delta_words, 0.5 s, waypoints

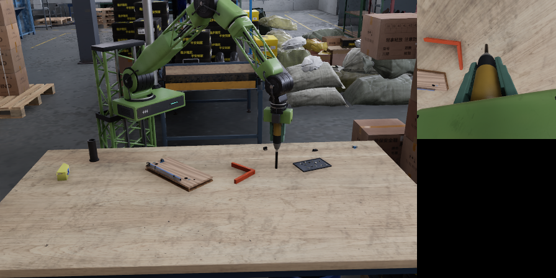R 266 664 1646, -1 100 -1, 93 0 -38, 34. Base. Camera 845, -1 37 93, 100 3 0

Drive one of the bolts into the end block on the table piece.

R up 1 close 11 B467468588
